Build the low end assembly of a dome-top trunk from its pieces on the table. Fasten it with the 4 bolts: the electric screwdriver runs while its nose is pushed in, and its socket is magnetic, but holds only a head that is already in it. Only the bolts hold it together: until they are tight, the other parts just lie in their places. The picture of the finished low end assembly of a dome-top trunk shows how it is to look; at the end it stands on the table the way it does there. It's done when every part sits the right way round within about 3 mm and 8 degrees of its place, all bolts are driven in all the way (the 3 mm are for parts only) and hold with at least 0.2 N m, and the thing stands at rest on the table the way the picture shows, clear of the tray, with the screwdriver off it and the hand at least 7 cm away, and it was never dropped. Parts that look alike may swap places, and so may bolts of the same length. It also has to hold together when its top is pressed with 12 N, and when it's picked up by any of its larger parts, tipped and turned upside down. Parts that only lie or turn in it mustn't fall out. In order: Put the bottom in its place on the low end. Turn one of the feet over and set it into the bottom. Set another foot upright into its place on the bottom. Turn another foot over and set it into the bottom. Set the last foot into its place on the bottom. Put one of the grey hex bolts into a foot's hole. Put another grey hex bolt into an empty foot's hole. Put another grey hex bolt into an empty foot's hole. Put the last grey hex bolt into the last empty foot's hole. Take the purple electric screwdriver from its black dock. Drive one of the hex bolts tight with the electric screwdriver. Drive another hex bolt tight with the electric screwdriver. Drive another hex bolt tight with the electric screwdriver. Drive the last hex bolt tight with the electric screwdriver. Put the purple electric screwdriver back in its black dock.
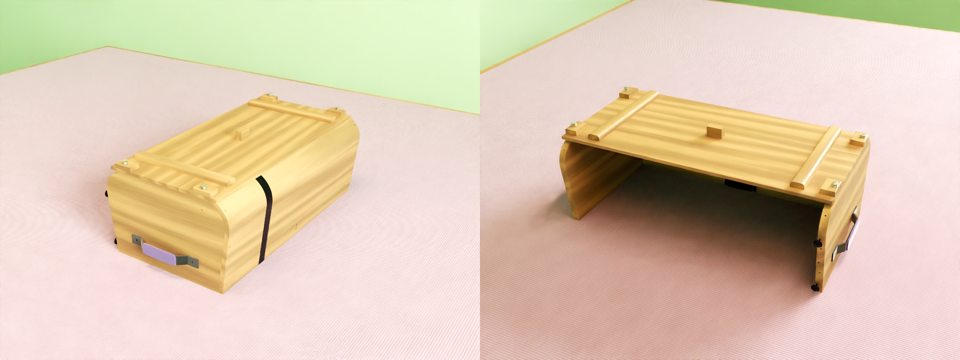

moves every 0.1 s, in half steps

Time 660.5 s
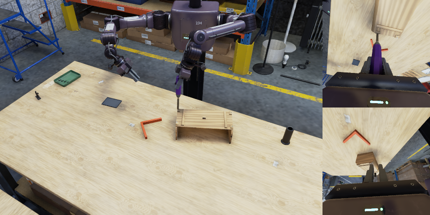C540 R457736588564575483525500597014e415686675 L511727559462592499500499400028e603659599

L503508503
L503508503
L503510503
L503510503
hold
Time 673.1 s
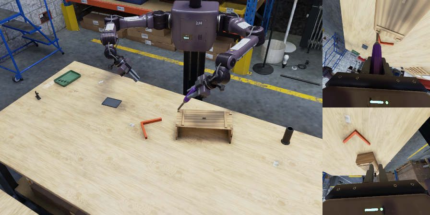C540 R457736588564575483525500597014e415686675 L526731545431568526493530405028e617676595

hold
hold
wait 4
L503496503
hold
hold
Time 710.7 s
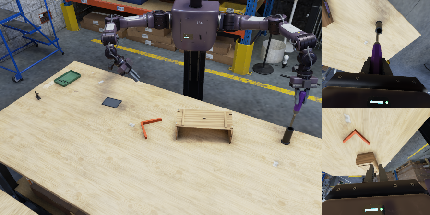C540 R457736588563576484525500597014e415686675 L660726514499592462600501499028e650669615

L513506507
hold
L498498506
hold
L499496504
hold
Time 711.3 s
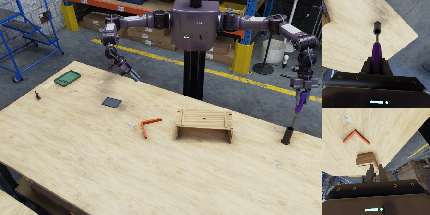C540 R457736588563576484525500597014e415686675 L661727515500592462600500500028e651670615

hold
hold
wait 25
L498498506
L496512509e501500502
L495528511
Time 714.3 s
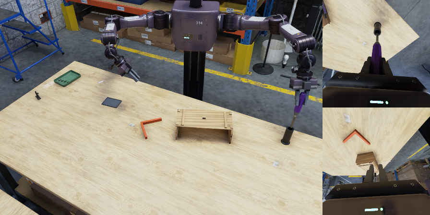C540 R457736588563576484525500597014e415686675 L661730515500592462600500500028e652670616

L496542509
L498552508
L497556503
L499556502
L501554502
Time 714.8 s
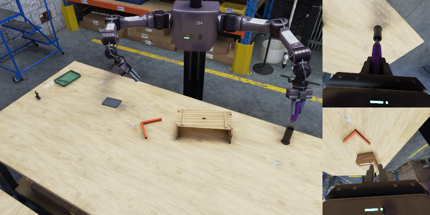C540 R457736588563576484525500597014e415686675 L661746515500593462600500500028e655676618

L501548504
L500534506
L498520506
L499512504
L499508504
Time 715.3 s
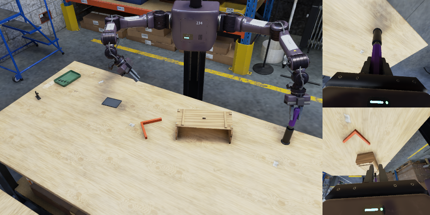C540 R457736588563576484525500597014e415686675 L661754516500592462600500500028e655680618

L499508504
L499508504
L499508504
L500508506
hold
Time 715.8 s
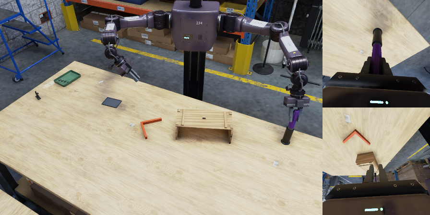C540 R457736588563576484525500597014e415686675 L661757515500592461600500500028e656681618

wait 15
L502500507
L503500505502500499528
hold
hold
hold
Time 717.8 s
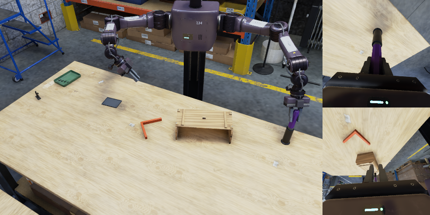C540 R457736588563576483525500597014e415686675 L661757515500592461600500500035e655681617

hold
hold
hold
hold
hold
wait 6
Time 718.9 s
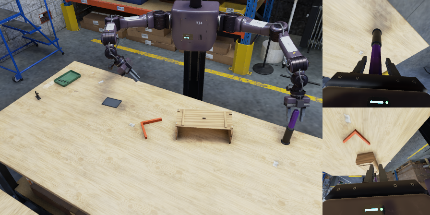C540 R457736588563576484525500597014e415686675 L661757515500592462600500500056e655681617

hold
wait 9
L498490506
L498472514e503484505
L498452522
L497436526
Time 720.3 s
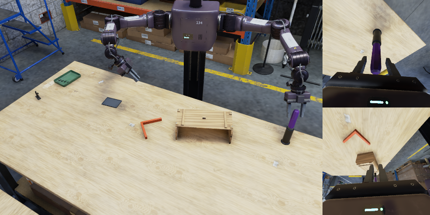C540 R457736588563576484525500597014e415686675 L661750518500592462600500500056e657678620

L499432529
L499434527
L500446523
L499462518
L499476510
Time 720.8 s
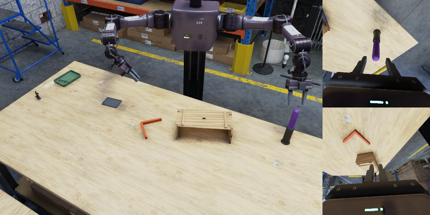C540 R457736588563576484525500597014e415686675 L661736524500592461600500500056e661675626

L501488504
hold
hold
L499498504
hold
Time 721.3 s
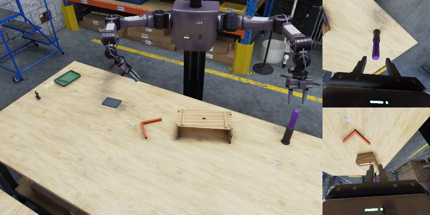C540 R457736588563576484525500597014e415686675 L661735524500592462600500500056e661675626

hold
hold
hold
hold
hold
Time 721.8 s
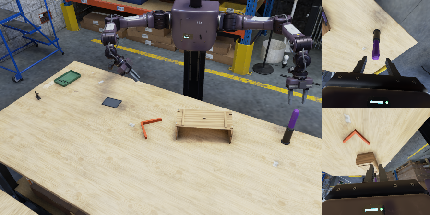C540 R457736588563576483525500597014e415686675 L661735524500592462600500500056e661675626

done
